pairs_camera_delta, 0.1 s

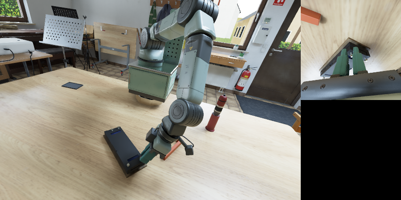R -18 200 483, -53 73 43, -11 45 -89, 14. Camera 458, 12 -87 -49

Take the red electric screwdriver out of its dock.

position x=+1 y=-4 z=-2
